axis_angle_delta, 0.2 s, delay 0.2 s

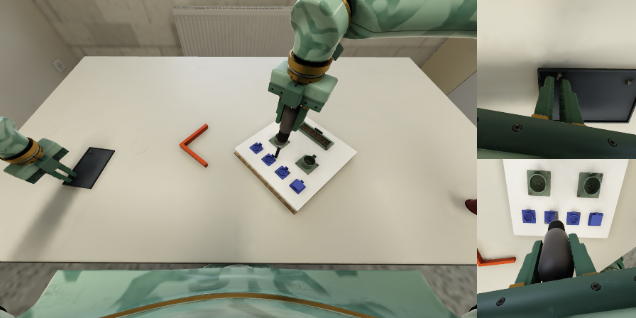R 465 -118 211, 0 0 -100, -57 -82 0, 34. L 414 536 22, 0 0 -100, 94 -35 0, 9. Base. Head 0 58. Camera 172 0 513, 53 0 -85, 0 -100 0

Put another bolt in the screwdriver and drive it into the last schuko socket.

right position: 0.0 0.0 0.1; rotation: 0.61 -0.66 -0.44 0.1; gripper: 0.0
left position: 0.1 0.1 -0.7; rotation: 0.36 0.17 0.92 0.7; gripper: 1.0
base: 0.0 0.0 0.0
